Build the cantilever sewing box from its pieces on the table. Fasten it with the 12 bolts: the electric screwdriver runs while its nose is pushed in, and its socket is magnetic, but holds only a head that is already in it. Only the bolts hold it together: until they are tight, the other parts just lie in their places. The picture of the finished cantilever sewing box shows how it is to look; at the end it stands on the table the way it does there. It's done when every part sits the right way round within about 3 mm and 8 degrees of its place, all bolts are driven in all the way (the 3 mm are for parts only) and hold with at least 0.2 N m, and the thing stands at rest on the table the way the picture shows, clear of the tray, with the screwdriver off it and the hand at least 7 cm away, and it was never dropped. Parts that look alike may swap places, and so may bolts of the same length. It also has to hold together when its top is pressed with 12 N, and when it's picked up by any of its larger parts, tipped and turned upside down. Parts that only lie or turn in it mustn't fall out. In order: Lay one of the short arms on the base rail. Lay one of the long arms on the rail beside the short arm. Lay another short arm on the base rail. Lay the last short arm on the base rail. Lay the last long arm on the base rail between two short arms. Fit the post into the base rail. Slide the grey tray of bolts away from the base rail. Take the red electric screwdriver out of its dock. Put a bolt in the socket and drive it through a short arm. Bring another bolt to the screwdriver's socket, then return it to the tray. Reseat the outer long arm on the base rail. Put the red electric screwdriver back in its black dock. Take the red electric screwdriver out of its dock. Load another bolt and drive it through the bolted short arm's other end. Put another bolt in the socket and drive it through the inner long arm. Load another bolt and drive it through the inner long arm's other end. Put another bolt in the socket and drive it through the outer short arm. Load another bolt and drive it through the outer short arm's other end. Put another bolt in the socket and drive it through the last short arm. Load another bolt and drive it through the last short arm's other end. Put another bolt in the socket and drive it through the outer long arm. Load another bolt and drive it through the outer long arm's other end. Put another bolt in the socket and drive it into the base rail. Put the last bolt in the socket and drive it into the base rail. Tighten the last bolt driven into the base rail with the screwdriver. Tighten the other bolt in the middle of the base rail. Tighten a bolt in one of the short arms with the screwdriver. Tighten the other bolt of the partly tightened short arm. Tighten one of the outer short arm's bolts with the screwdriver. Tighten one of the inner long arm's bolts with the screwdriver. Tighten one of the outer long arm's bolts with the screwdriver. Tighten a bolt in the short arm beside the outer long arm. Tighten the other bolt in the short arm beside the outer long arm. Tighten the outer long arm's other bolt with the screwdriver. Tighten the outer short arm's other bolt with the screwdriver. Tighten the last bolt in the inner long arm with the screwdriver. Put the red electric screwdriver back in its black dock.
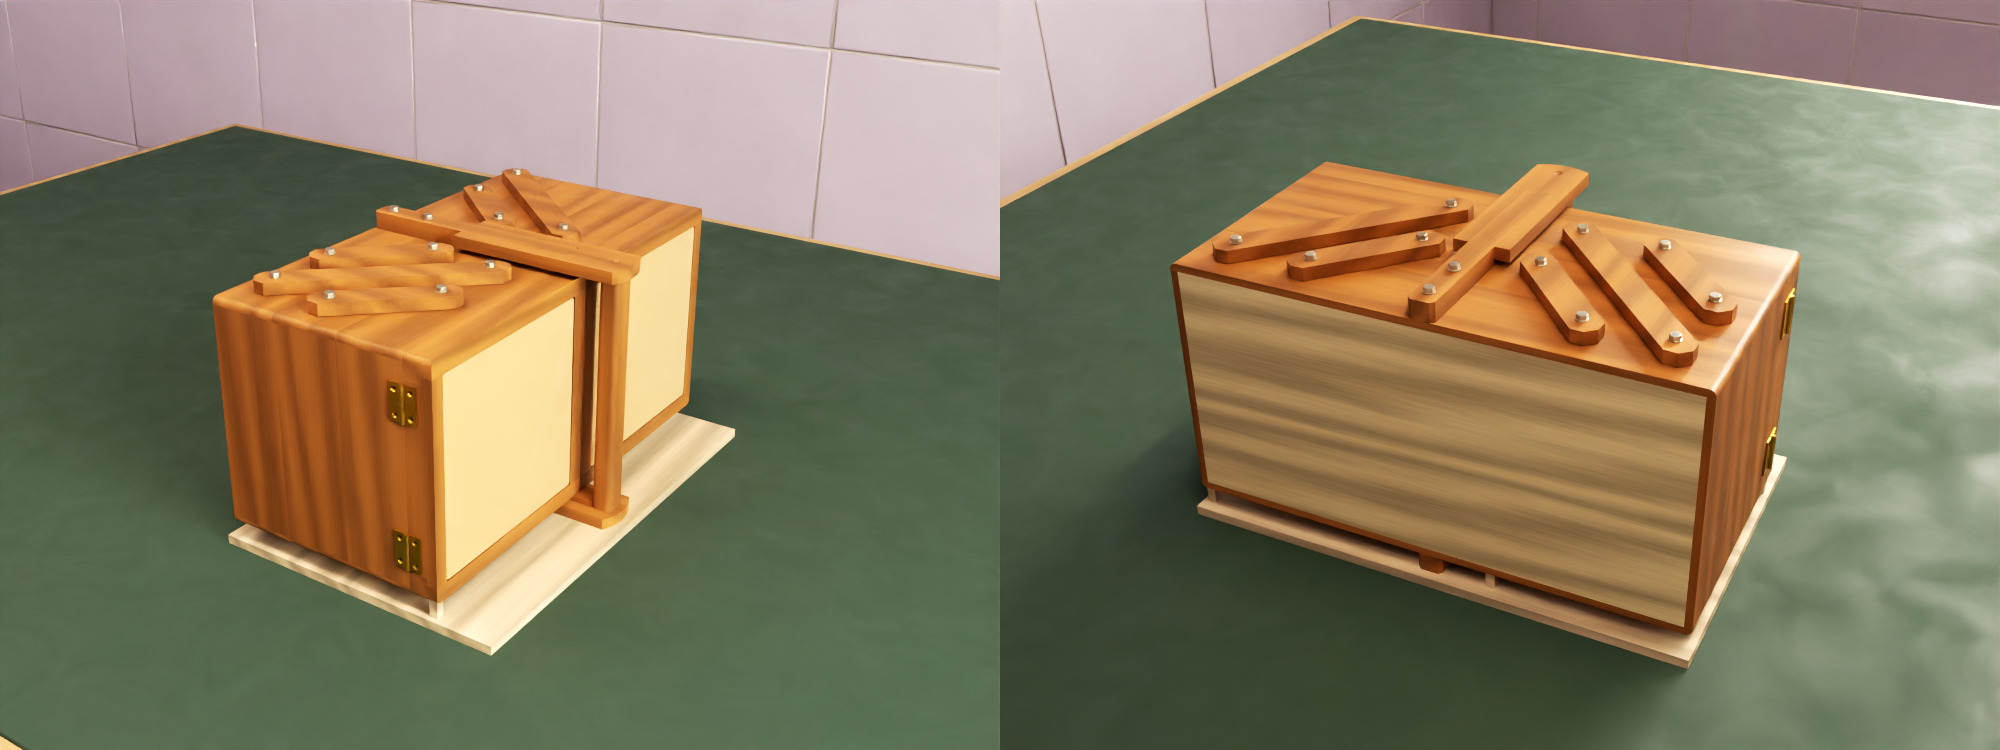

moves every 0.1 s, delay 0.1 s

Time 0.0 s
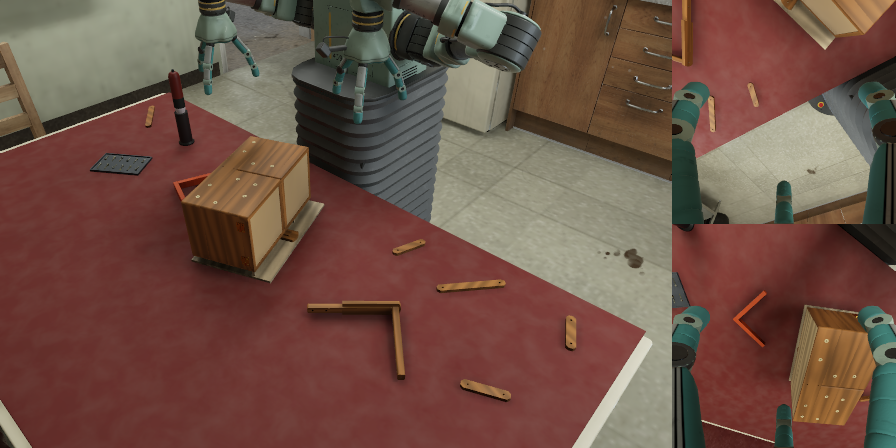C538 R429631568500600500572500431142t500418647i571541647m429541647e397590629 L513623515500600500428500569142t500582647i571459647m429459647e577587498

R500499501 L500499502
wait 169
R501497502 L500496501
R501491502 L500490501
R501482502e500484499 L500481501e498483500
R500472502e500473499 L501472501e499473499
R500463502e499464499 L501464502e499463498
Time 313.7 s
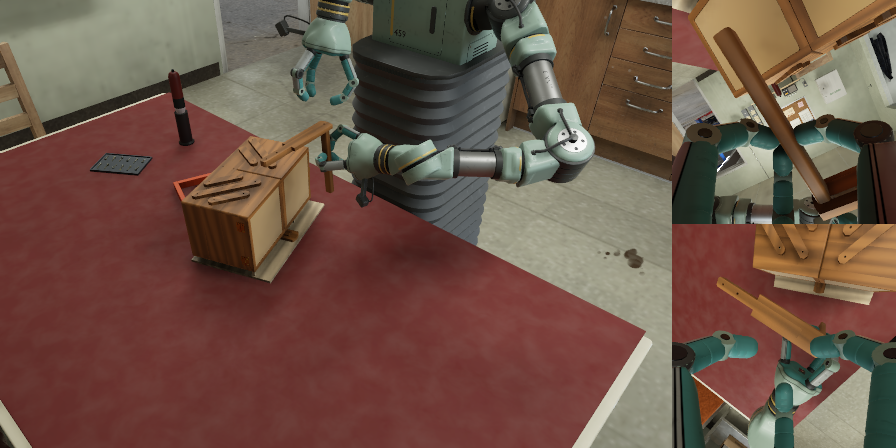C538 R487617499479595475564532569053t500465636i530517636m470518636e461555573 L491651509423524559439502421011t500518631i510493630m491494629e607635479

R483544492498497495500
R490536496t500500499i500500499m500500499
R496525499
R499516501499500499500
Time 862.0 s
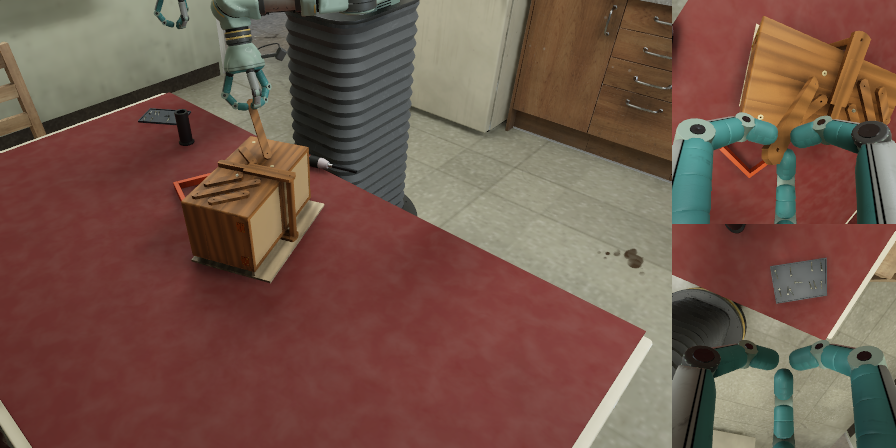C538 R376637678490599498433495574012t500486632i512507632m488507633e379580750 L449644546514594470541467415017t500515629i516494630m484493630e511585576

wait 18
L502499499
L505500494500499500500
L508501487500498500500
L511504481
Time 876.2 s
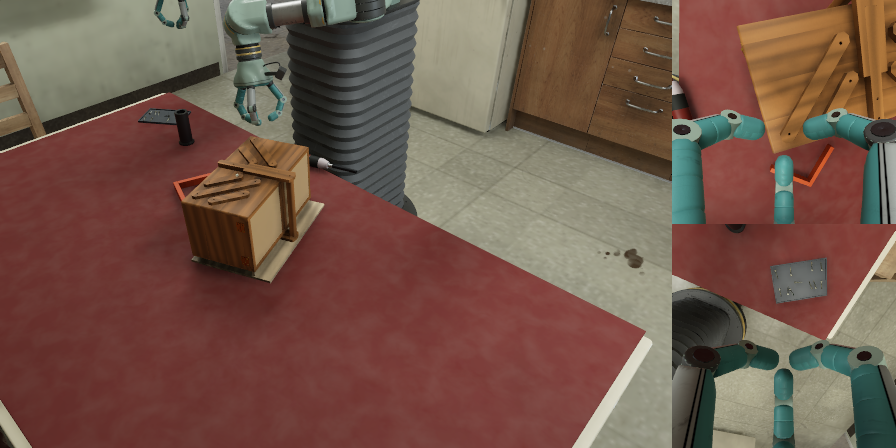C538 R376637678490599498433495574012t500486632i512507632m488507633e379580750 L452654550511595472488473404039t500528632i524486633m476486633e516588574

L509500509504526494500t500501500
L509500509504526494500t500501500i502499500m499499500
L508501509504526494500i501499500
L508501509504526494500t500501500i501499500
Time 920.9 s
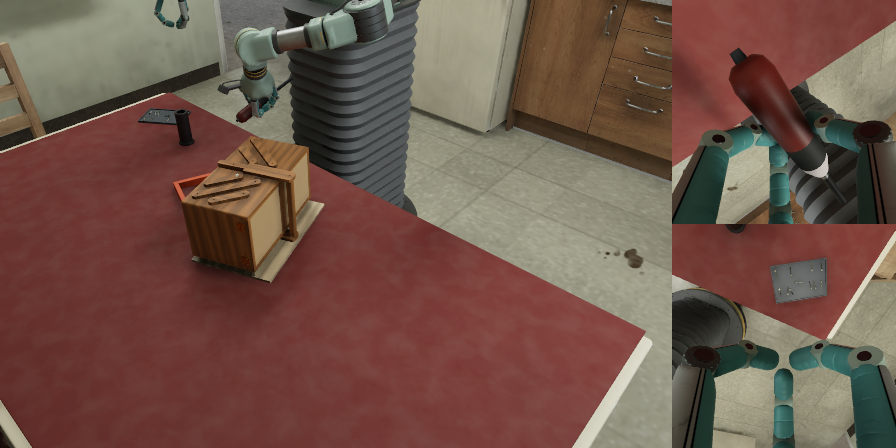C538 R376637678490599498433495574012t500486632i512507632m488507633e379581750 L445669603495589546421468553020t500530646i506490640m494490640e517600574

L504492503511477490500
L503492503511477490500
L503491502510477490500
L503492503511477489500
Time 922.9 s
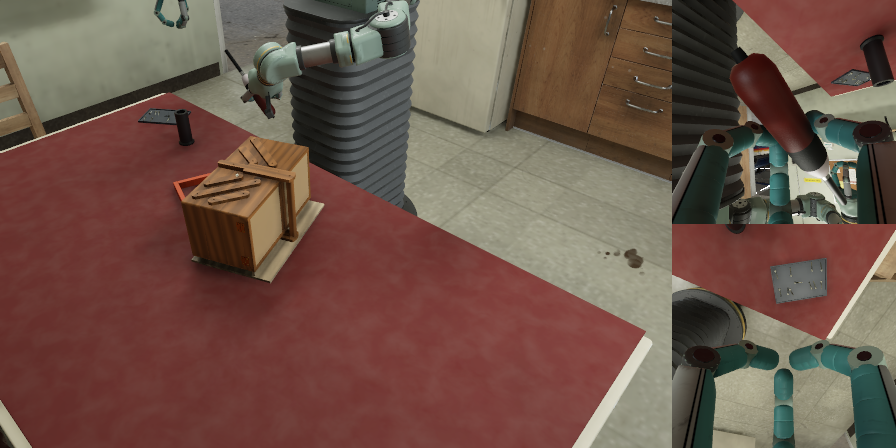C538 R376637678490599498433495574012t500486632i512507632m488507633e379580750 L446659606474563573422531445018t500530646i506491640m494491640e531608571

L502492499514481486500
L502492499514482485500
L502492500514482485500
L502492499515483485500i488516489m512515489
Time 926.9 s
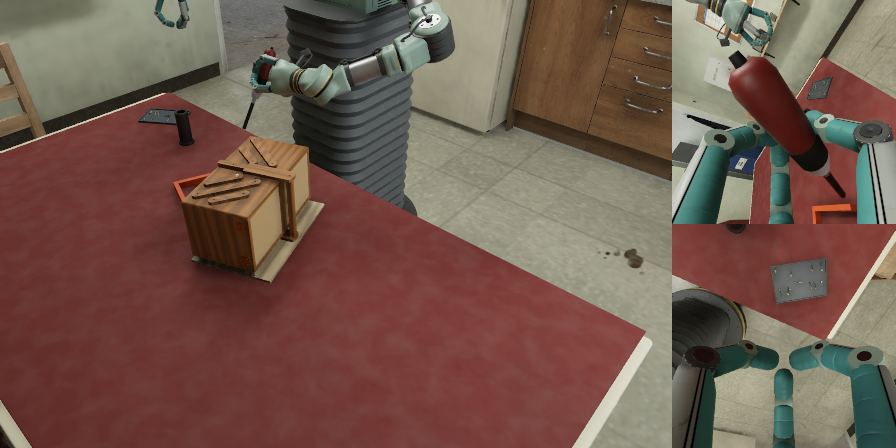C538 R376637678490599498433495574012t500486632i512507632m488507633e379580750 L446643598425515565562553559017t500529646i505492640m494492640e556610571

Lm510515491
L501497501503499499500
L501496499509496495500
L501494497515493492500
L501493496519491489500
L502492495521491488500
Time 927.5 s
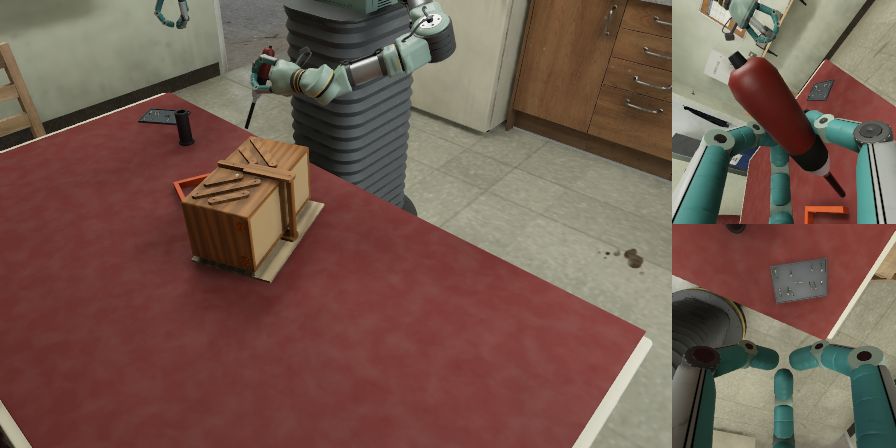C538 R376637678490599498433495574012t500486632i512507632m488507633e379580750 L446642597424513563561544565017t500529646i505492640m494491640e557610571

L502492494522491488500
L502492494523491488500
L502492495523491489500
L503493496520492490500
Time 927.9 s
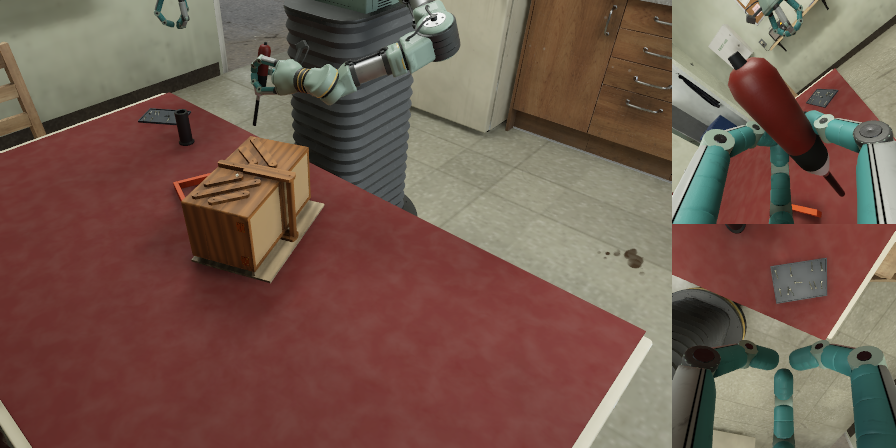C538 R376637678490599498433495574012t500486632i512507632m488507633e379580750 L446640595419509558559520578017t500529646i505492640m494491640e559609571

L503494497516494492500
L503495498511496494500
hold
hold
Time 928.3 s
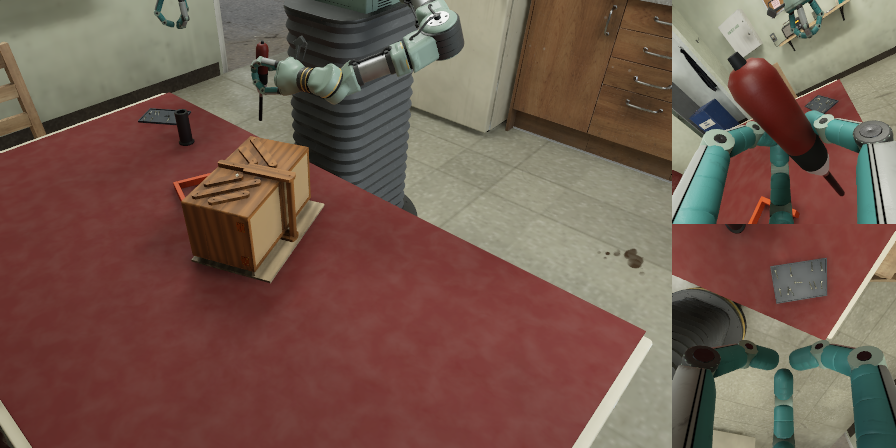C538 R376637678490599498433495574012t500486632i512507632m488507633e379580750 L447639594416507554555502584017t500529645i505492640m494491640e561609571

L501498501
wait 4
Li491515491
hold
hold
B500499500
B501493500
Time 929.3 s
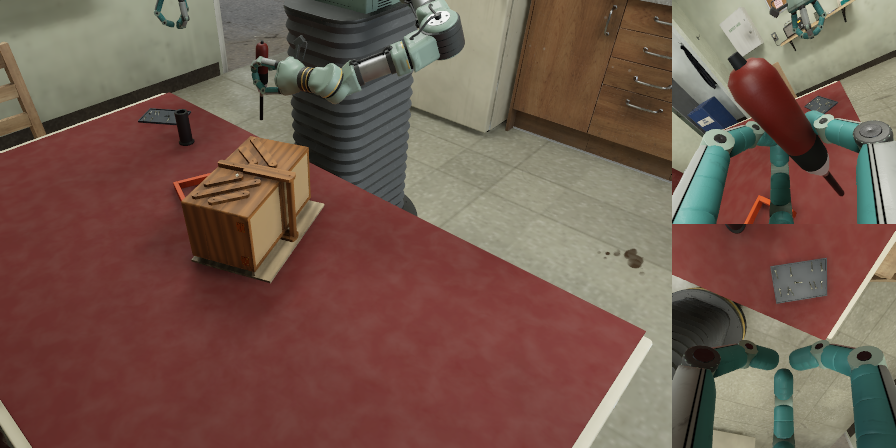C538 R376637678490599498433495574012t500486632i512507632m488507633e379580750 L447639594416507554554500584017t500529645i505491640m494491640e562608571

B502483500
B504470500
B506458500
B508448500
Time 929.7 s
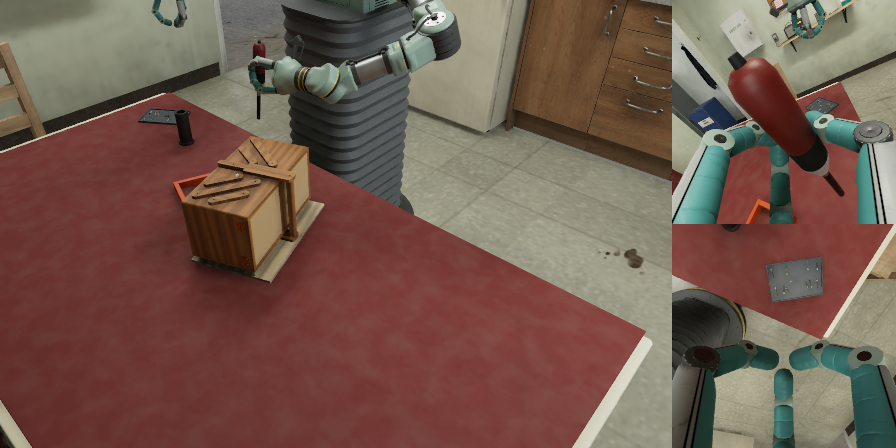C538 R373636681489599498433494574012t500486632i512507632m488507633e374580754 L443639596416507554554500584017t500529645i505491640m494491640e557608574

B509440501
B509435501
B509433501
B509433500
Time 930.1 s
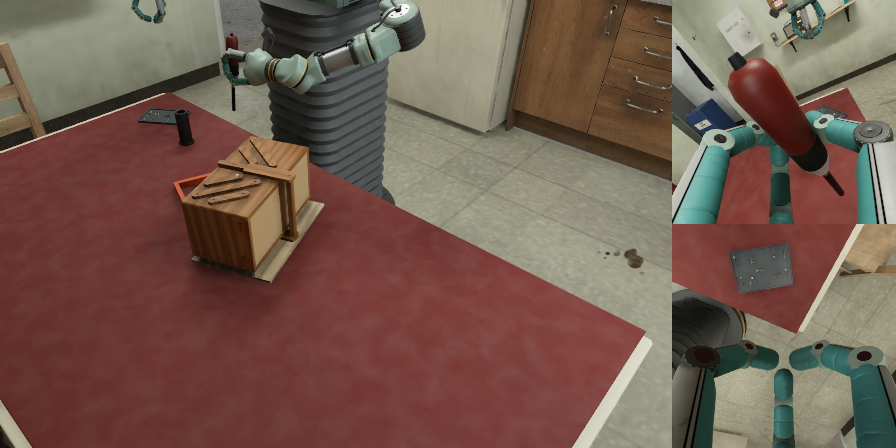C538 R350637697490599498433495574012t500486632i512507632m488507633e349580770 L420639612416507554554500584017t500529645i505491640m494491640e532608592

B509435500
L501498501 B508440500
B507448500
Lt500471485 B506457500
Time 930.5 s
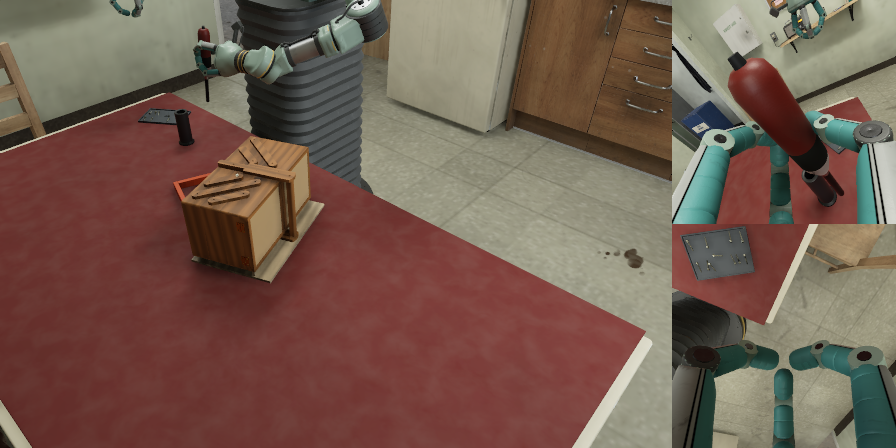C538 R331637710490599498433495574012t500486632i512507632m488507633e334580781 L402639625416507554554500584017t500529645i505491640m494491640e517608603

B505468500
B503480500
hold
hold
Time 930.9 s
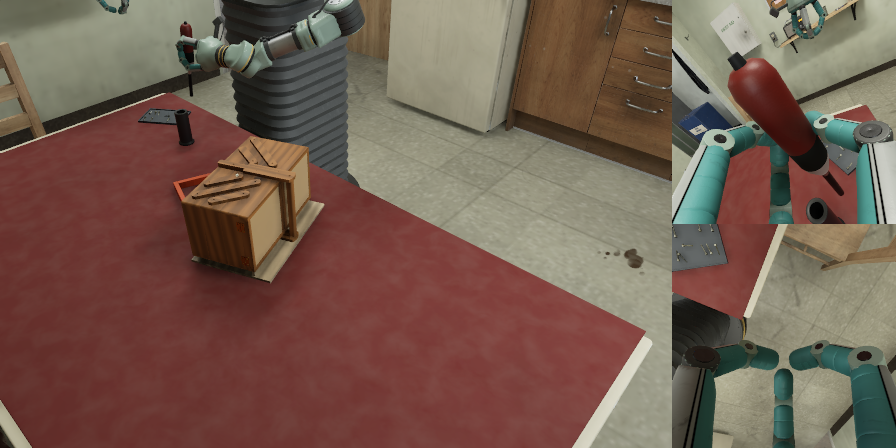C538 R319637718490599497433495574012t500486632i512507632m488507633e322580789 L390639634416508554554500584017t500529645i505491640m494491640e506608611

hold
hold
hold
hold
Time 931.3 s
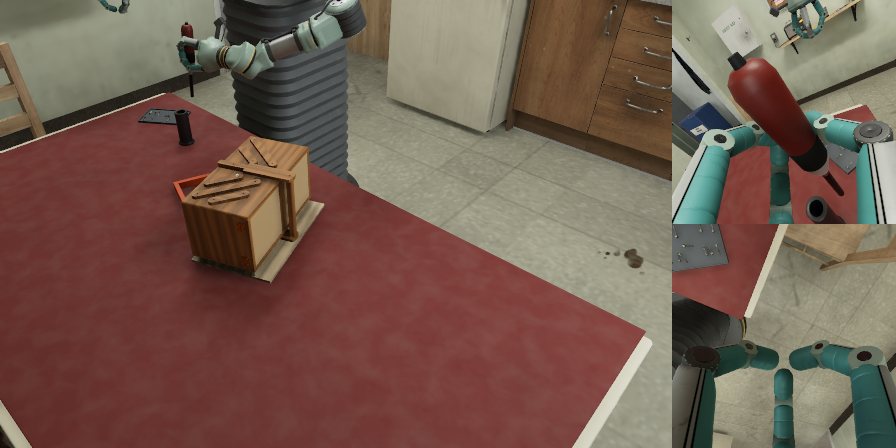C538 R320637717489599498433494574012t500486632i512507632m488507633e322580789 L391639633416507554554500584017t500529645i505491640m494491640e505608611

hold
hold
hold
hold
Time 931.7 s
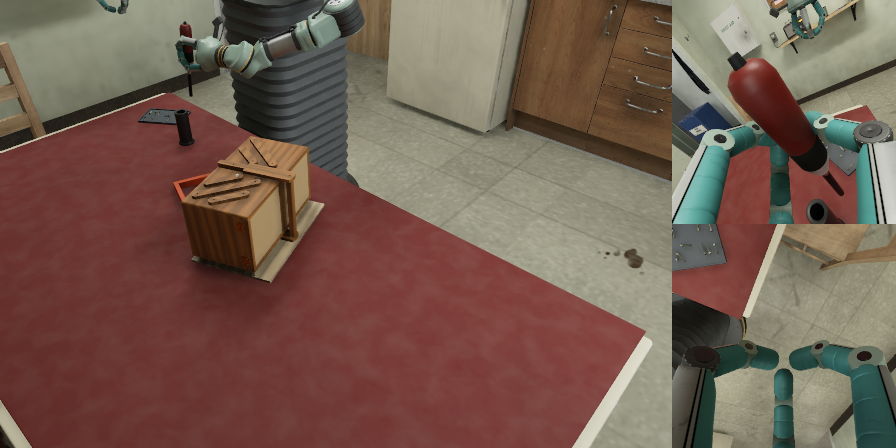C538 R319637718490599498433495574012t500486632i512507632m488507633e322580790 L390639634416507554554500584017t500529645i505491640m494491640e505608611

hold
hold
hold
hold
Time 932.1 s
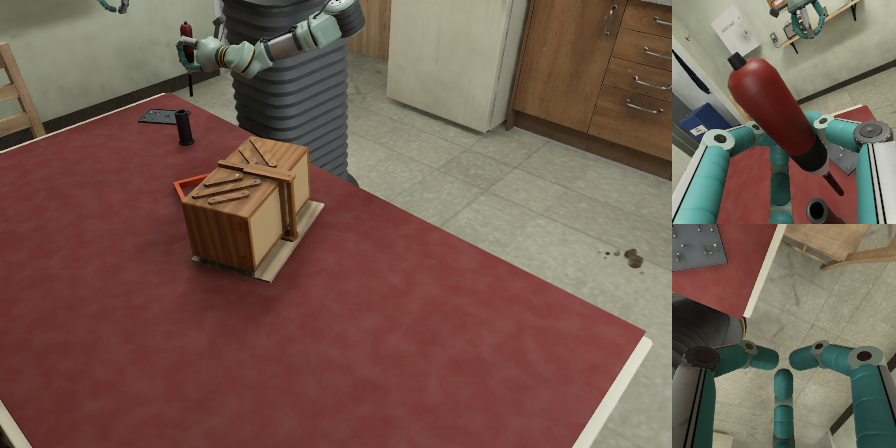C538 R320637718490599498433495574012t500486632i512507632m488507633e322580790 L390639633416507554554500584017t500529645i505491640m494491640e505608611

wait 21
Li491514491
hold
hold
hold
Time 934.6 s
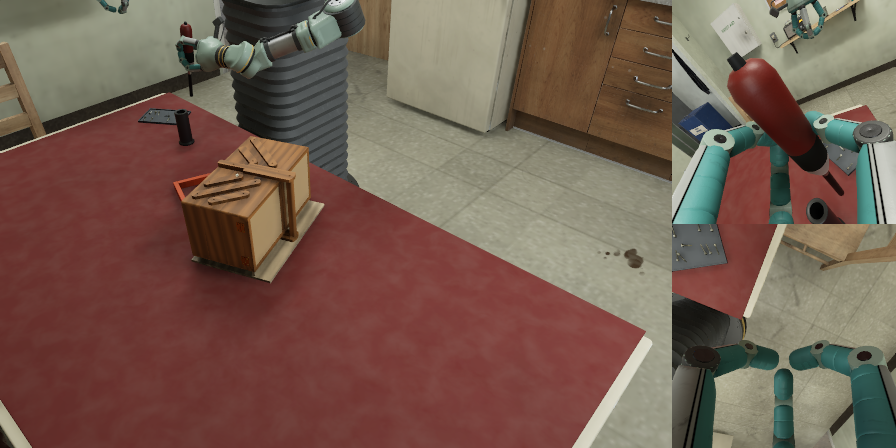C538 R320637718490599498433495574012t500486632i512507632m488507633e322580790 L390639633416507554554500584017t500529645i505491640m494491640e505608611

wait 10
Li491515492
hold
hold
Li491515491
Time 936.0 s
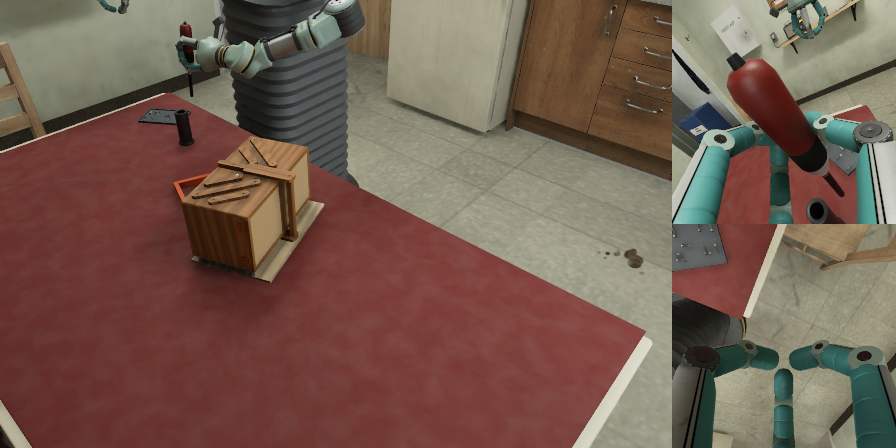C538 R320637718490599498433495574012t500486632i512507632m488507633e322580790 L390639633416507554554500584017t500528645i505491641m494491640e505608611

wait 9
Li491515490
hold
L498498499
L494499496499500498500i491515491
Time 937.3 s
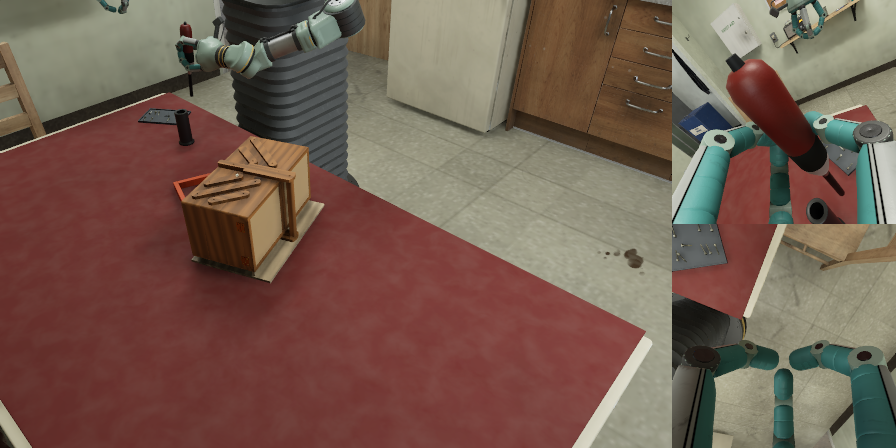C538 R320637718490599498433495574012t500486632i512507632m488507633e322580790 L390639633416507554554500584017t500528645i505491640m494491640e505608611

L488499491498500496500
L481500486496500494500
L477501482495500493500
L474503480495500493500
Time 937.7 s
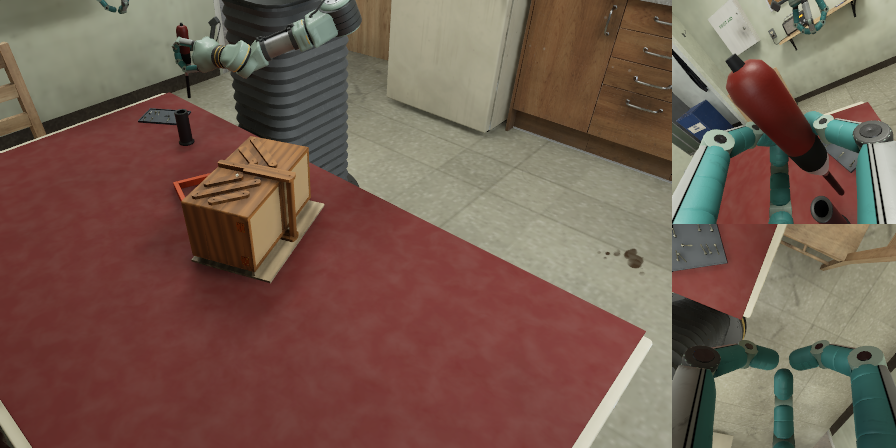C538 R320637718490599498433495574012t500486632i512507632m488507633e322580790 L387639631416510554554500584017t500528645i505491640m494491640e502607610

L478506483496500494500
L484510488497500495500
L492512494
L497511498
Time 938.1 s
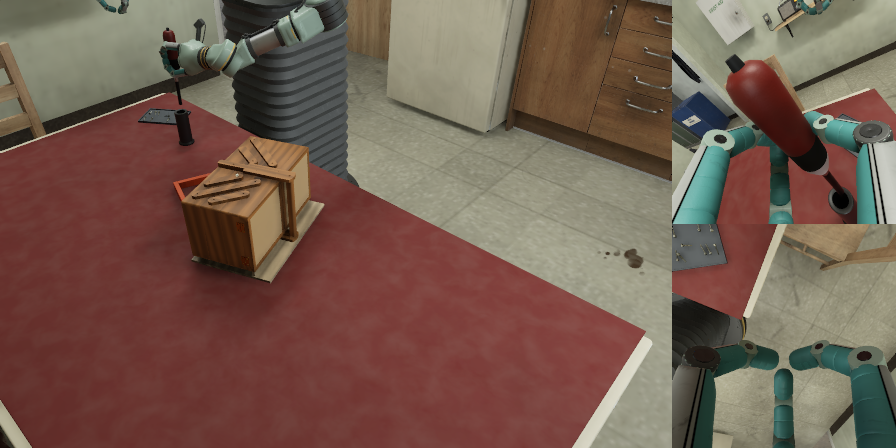C538 R320637718490599498433495574012t500486632i512507632m488507633e322580790 L380642626417518553554500584017t500528645i505491640m494491640e493604609

L499508500
Lm511516490
hold
L501499500
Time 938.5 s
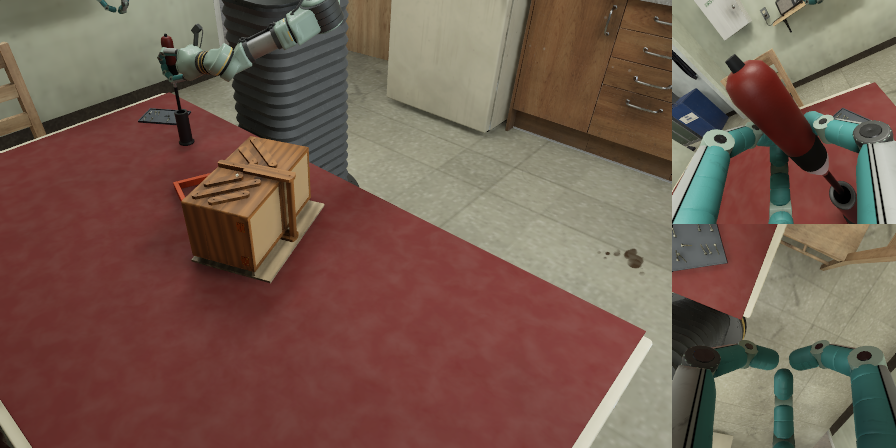C538 R320637718490599498433495574012t500486632i512507632m488507633e322580790 L379645625418520553554500584017t500528645i505491640m494491640e491605609

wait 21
Lm511517489
hold
hold
hold
hold
hold
hold
hold
hold
hold
hold
hold
hold
hold
Lt499472486
Lt499472486
Lt499472486
Lt499472486
Lt499472486
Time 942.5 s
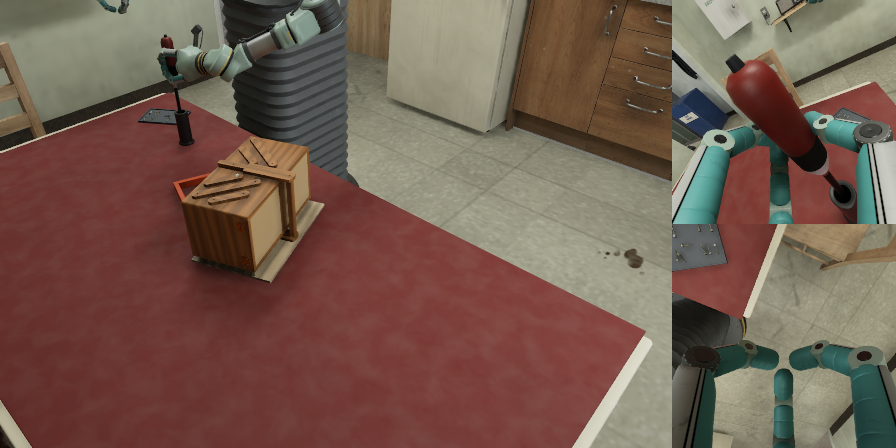C538 R320637718490599498433495574012t500486632i512507632m488507633e322580790 L379645625418520553554500584017t500528645i505491640m494491640e491605609

Lt499472486i491514491
Lt499472486
Lt499472486
Lt499472486
Lt499472486
Lt499472486
Lt499472486
Lt499472486
Lt499472486
Lt499472486
Lt499472486
Lt499472486m512517489
Lt499472486
Lt499472486
L501500502t499472486
L501503502499500500500t499472486
L501508502498500499500t499472486
L501513502t499472486
L501519501t499472486
